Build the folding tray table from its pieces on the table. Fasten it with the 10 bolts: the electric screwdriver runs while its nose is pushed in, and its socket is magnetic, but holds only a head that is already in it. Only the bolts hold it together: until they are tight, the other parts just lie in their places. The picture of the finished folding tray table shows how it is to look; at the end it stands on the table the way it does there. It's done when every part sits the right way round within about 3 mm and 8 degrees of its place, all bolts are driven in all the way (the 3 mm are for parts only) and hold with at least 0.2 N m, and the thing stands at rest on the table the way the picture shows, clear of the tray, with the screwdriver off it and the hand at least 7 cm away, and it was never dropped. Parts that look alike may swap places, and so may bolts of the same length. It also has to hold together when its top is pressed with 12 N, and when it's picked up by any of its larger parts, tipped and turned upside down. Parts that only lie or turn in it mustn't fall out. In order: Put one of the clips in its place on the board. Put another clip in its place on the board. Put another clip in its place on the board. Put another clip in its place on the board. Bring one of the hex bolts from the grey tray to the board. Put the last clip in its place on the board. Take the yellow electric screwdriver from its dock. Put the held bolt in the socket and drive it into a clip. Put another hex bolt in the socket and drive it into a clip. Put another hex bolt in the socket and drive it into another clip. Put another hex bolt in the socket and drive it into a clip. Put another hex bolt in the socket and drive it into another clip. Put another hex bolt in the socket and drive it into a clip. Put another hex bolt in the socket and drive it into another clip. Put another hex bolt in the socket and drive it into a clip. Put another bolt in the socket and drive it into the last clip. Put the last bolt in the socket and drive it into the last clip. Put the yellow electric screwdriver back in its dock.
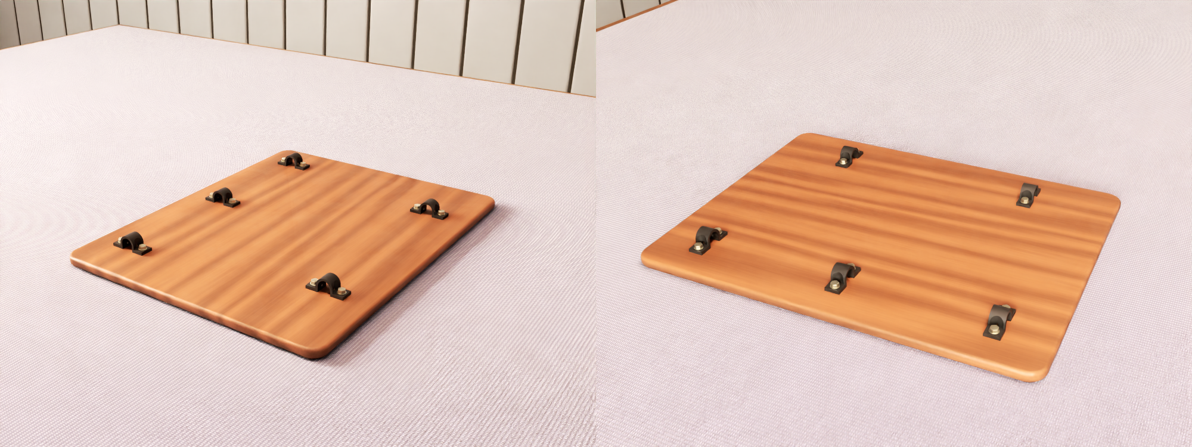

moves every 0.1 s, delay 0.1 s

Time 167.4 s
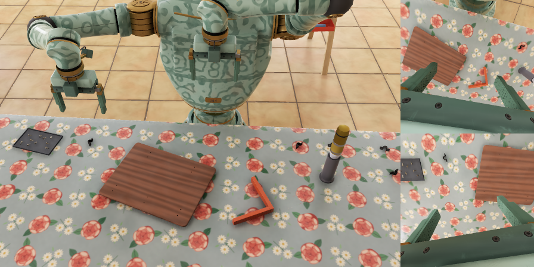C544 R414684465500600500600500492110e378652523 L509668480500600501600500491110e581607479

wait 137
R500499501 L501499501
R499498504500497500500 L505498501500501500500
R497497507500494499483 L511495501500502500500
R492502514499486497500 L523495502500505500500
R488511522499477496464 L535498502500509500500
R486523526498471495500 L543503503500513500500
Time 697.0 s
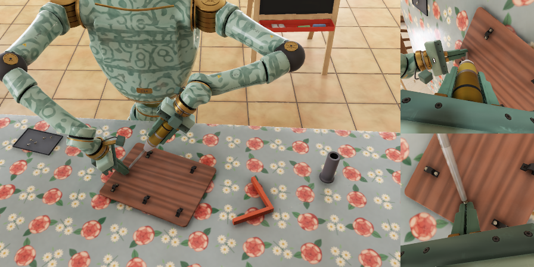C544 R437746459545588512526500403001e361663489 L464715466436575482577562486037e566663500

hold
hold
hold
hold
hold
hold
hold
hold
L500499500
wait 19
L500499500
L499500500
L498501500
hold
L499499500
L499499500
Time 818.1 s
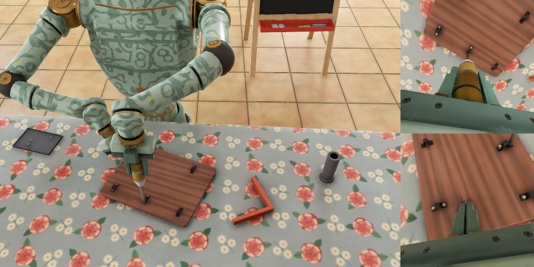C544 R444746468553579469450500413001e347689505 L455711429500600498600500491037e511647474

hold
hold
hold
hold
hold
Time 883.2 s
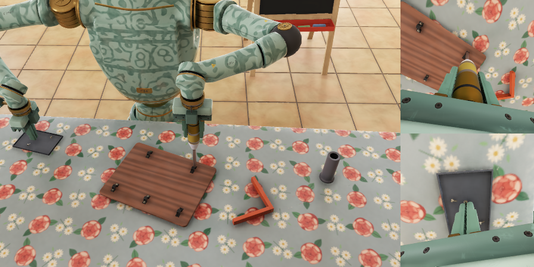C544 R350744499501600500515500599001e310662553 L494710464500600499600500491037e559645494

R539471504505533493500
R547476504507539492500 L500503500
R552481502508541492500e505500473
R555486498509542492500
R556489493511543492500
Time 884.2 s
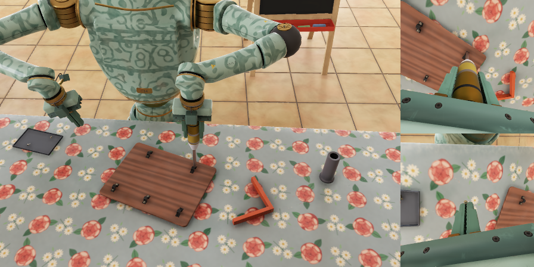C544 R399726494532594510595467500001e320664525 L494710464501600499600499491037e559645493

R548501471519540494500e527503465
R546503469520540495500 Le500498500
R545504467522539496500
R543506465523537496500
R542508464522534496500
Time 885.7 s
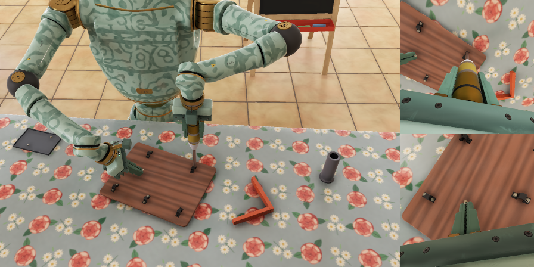C544 R450744456560579516526500403001e364680492 L494710464500600499600500491037e559644494

R500503501
R500503501
hold
hold
hold
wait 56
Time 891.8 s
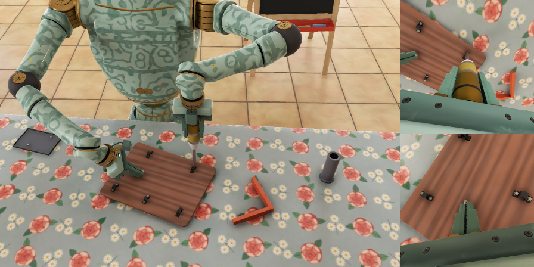C544 R450746456560578515526499403001e364681493 L494710464500600498600500491037e559644494

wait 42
L500500500
L500498500
L500495500
L500492500
L499487500500500501500
L497485500499500503500
L494488500498500507500
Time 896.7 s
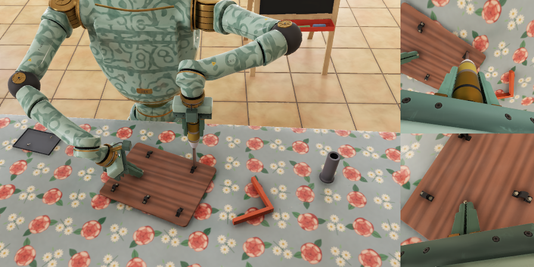C544 R450746456560578516526499403001e364681493 L494707464500600499600500491037e559643494

L490493500496500513500
L486499501495500520500
L484504501494500524500
L483506500492500526500
L483506500492500527500
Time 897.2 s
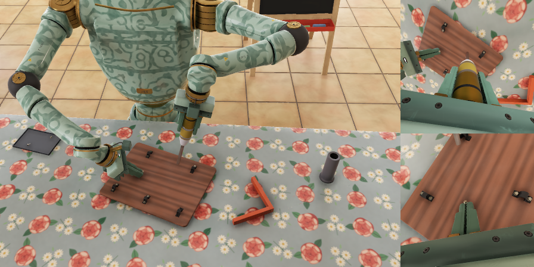C544 R450746456560578516526499403001e364681493 L487706464472596492596527491037e567649501

L484505501493500524500
L485507500494500519500
L487508499496500513500
L489510499498500507500
L491510499499500503500
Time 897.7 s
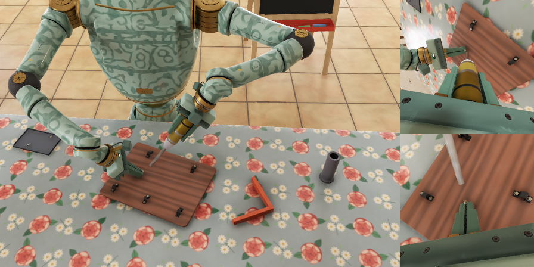C544 R450746456560578515526499403001e364681493 L479710464439577482579560486037e574660511

L492508499
L494505499
hold
R499502501 L499500500
hold
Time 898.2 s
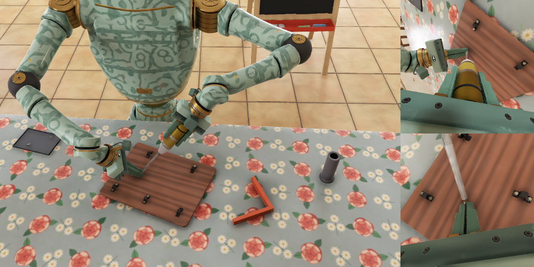C544 R450746456560578516526499403001e364681493 L475714463437575482578561485037e573662508

hold
hold
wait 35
L499499501
L498499500
L498500500
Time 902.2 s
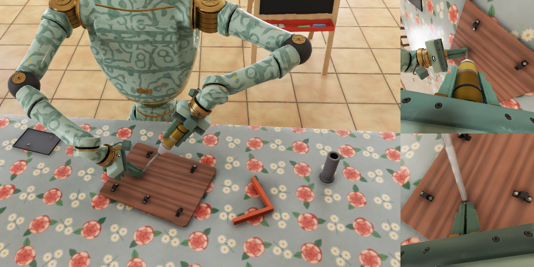C544 R450746456560578515526499403001e364681493 L475715463437575482578561485037e572662508

hold
L499500501
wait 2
L500499500
hold
L499499500
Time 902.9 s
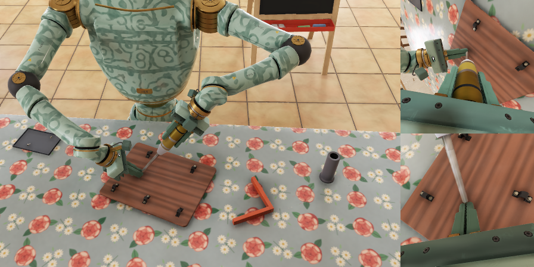C544 R450746456560578515526499403001e364681493 L474715463437575482578561485037e572663507

L499500500
L499501500
L498501500
L498501500
R500502501 L498501500
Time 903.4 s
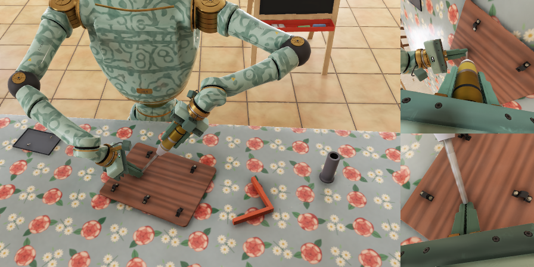C544 R449746456560579515526499403001e364681493 L474716463437575482578561485037e572663507

L498501500
L498501500
hold
L498501500
hold
L498502499
L497503499
L498502500
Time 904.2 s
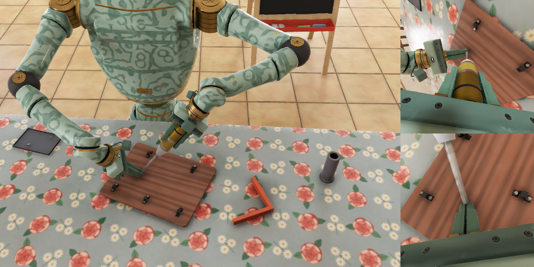C544 R449746456560579515526499403001e364681493 L473716463437575482578561486037e571663506

L499500500
L500499500
L500498500
hold
L500499500
hold
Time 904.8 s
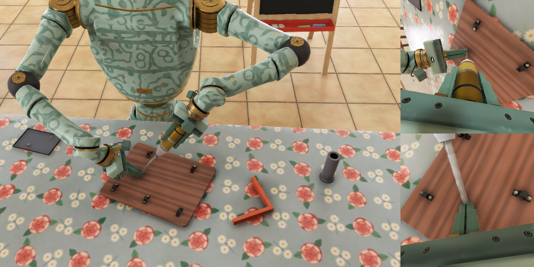C544 R449746456560579515526499403001e364681493 L474716463437575482578561485037e571663506

hold
hold
hold
hold
hold
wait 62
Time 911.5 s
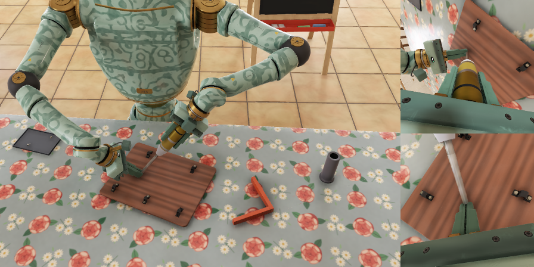C544 R449746456560579515526499403001e364681493 L474716463437575482578561485037e571663507

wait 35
R500501501
R500500501
R500499501
R499498501
R500498501500500500514
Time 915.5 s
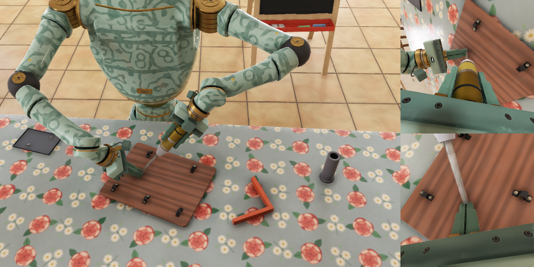C544 R449746456560579516526499403001e364681493 L474716463437575482578561486037e571663507

R500498501500500500508
hold
hold
hold
R499498500
R497495500 L501498501
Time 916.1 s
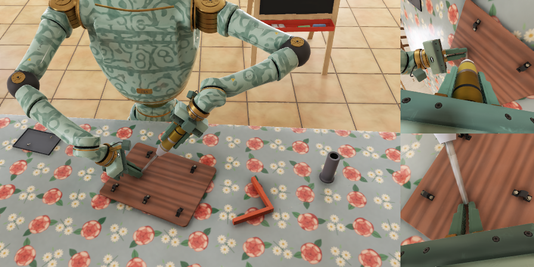C544 R449746456560579516526500403008e363681493 L474716463437575482577562485037e571663507

R494491499500500500505 L502496501
R490487499499499500500 L504494502500500499500
R485482500497497500500 L507491502500500498500
R479480503493491500497 L510488502502500494500
R473481507488483500500 L513485500504500488500
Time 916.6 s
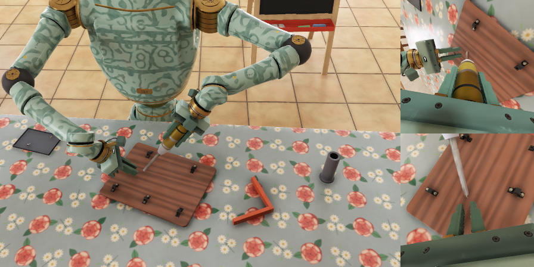C544 R445740456559579515527498404013e359677493 L476714463438576482578560486037e572662508

R469485510483475500500 L515483498505500482500e490477485
R466489512478469500500 L516483497506500477500
R465492514477465500500 L517483495507500475500
R464495515477463501500 L518483494507500474500
R465495515478462502500 L518485494506500476500
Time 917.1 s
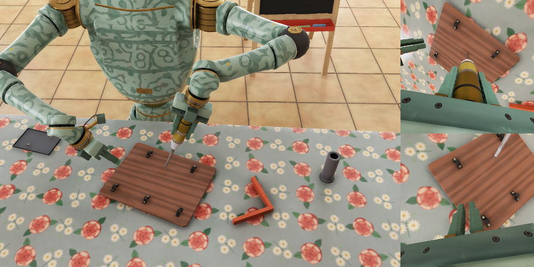C544 R428733461552584513567469432009e345673500 L484706462468594491594531490037e566650500

R465496516479461502500 L516491494505500480500
R465497516480461502500 L512498495504500486500
R464498516481461502500 L507505497502500492500
R464498516482460502500 L503507499
R464498516483459503500 L501505501500500499500
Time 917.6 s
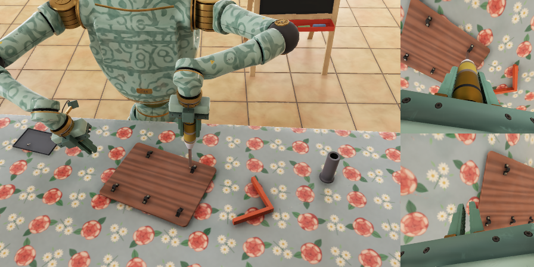C544 R409731469540591511591459507009e332672510 L491704459499600499600501491037e556642492

R464498516484459503500 L501502501
R464499515485459503500
R464500515486459504500
R464500515487459504500
R464500515488458504500
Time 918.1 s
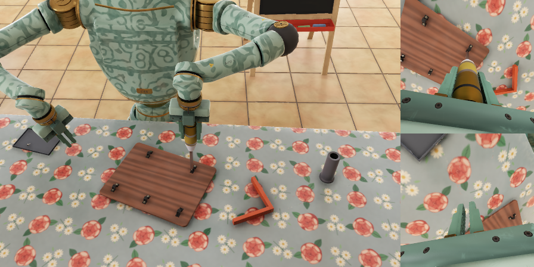C544 R390730477528596508559476577009e322671523 L492706458499600499600501491037e556643492

R464501515489458505500
R464502516490458505500e487491525
R464503516491458505500
R464503515492457506500
R465504515494457506500
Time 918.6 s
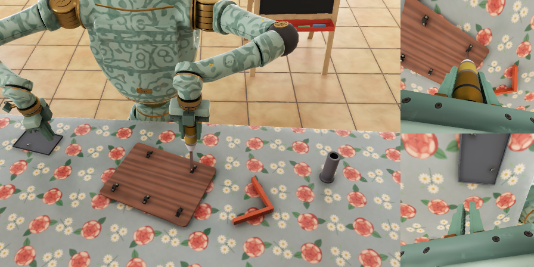C544 R373731484516599505495496600009e315668537 L492706458499600499600501491037e556642492

R466506515495458506500
R465509515496461506500
R468512514497467505500
R473517512498476504500
R480520509499485502500
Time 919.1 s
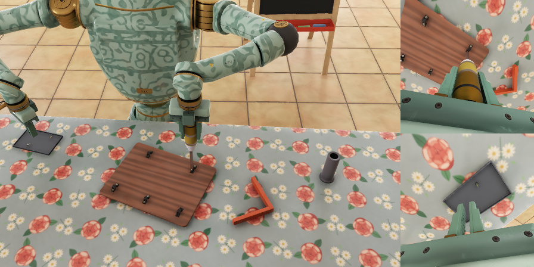C544 R353735493502600501424501565009e311664551 L492706459499600499600501491037e556642492

R488522505499493501500 L500499500
R494519503
R498513502
R499507501
R500503500
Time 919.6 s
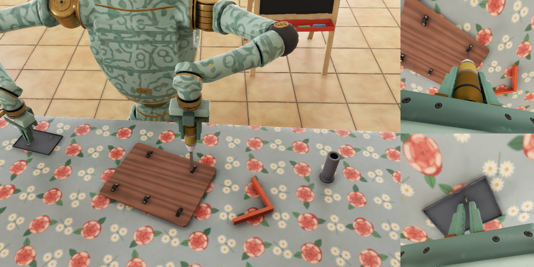C544 R346746496500600500416500554009e311665553 L492706458499600499600500491037e556643491

hold
hold
hold
hold
hold
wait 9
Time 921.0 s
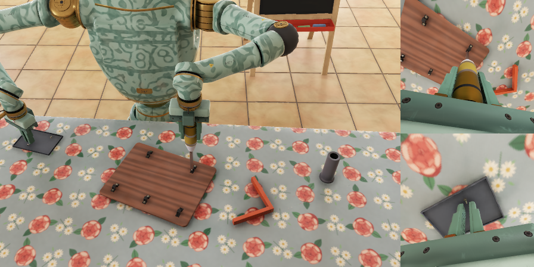C544 R346747496500600500416500554009e311665553 L492706458499600499600500491037e556643491

hold
hold
hold
hold
hold
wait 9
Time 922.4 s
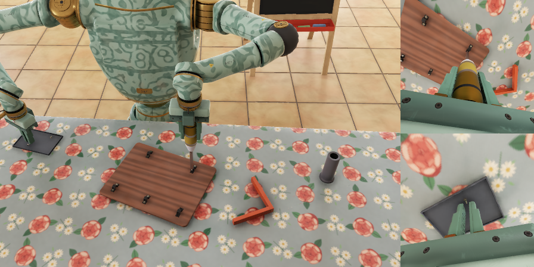C544 R346747496500600500416500554009e311665553 L492706458499600499600500491037e556643491

hold
hold
hold
hold
hold
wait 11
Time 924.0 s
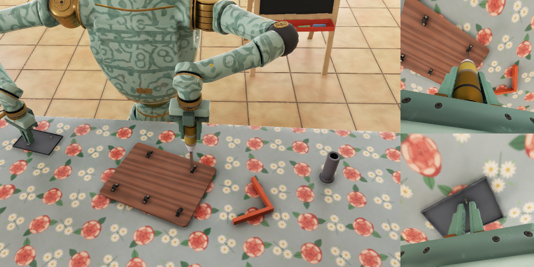C544 R346747496500600500416500554009e311665553 L492706458499600499600500491037e556643491

hold
hold
hold
hold
hold
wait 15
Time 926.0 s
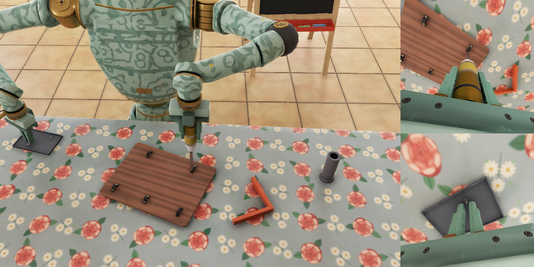C544 R346747496500600500416500554009e311665553 L492706458499600499600500491037e556643491

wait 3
L500500501
L499502501
L500502501
L500502501
L500501501
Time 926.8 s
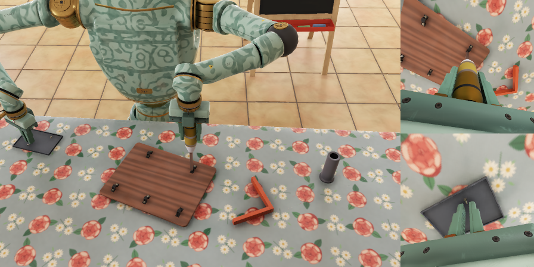C544 R346747496500600500416500554009e311665553 L491707458499600499600500491037e556643491

R500500501 L500500501
R500501501
R500502500
R500503500500499500500 L500499501
R500504501
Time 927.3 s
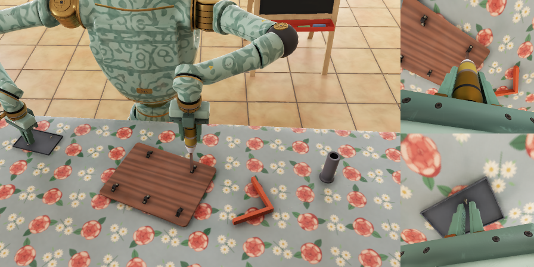C544 R346747495500600500416500554009e311665553 L491708459499600499600500491037e556644491

R500505501500500500500 L500499500
R500504500
L500499501
L501500501
L501500501
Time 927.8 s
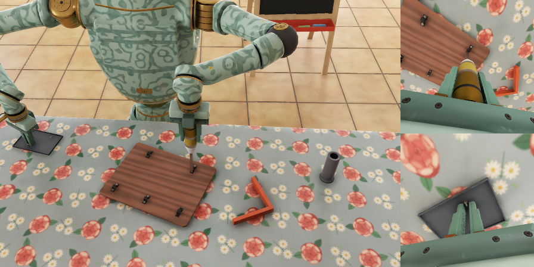C544 R346749495500600500416500554009e311666553 L491708459499600499600500491037e556644491

L500500500
hold
hold
L500498501
hold
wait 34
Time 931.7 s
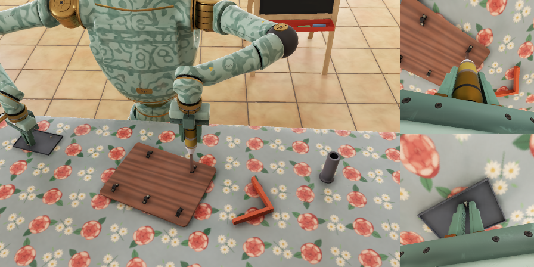C544 R346749495500600500416500554009e311666553 L492709459499600499600500491037e556644491

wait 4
R500500501500500500491
hold
hold
L500499501
L500500501
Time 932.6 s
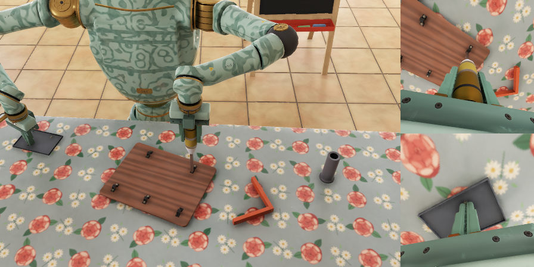C544 R346749496500600500416500554001e311666553 L492709458499600499600500491037e556644491

hold
L500499500
L500499500
hold
L500499501
hold
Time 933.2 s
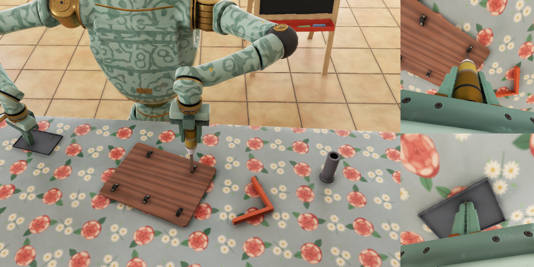C544 R346749496500600500416500554001e311666553 L492709458499600499600501491037e556644491

hold
hold
hold
hold
hold
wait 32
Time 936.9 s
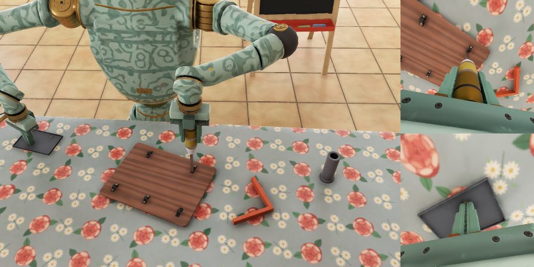C544 R346749496500600500416500554001e311666553 L492709459499600499600500491037e556644491

hold
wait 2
R500498500 L500500500
R500495500
R502489500500501500500 L500502501
R505482499500504499500 L500503501
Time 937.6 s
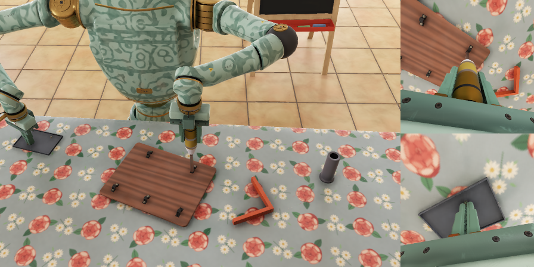C544 R346748496500600500416500554001e311666553 L492709458500600499600500491037e556644491

R509477497501510498500 L500503501
R516476494502521497500 L500503500
R524479491503531496500
R530483488504538495500
R533486488505542494500
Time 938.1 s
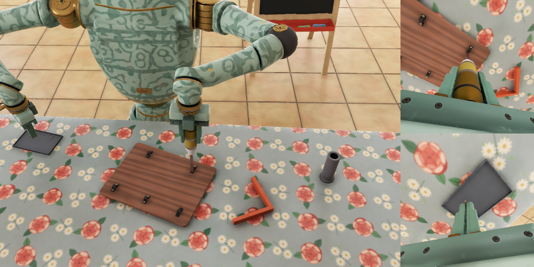C544 R355737493506600502441502581001e311665550 L491710459500600499600500491037e556645491

R534488487507543494500e507504475
R535490486508544494500
R535492486509544495500
R536494486510543496500
R536494486511543496500
